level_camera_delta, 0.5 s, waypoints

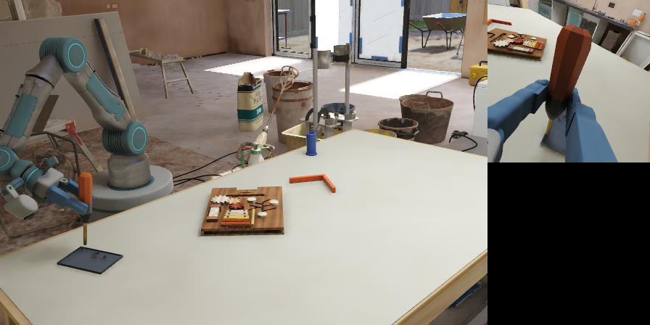R -460 569 1291, 85 49 -20, -24 3 -97, 33. Base. Camera 713, -2 34 94, 100 5 0

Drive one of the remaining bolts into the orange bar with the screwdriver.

R556530465526525559486 B500500500
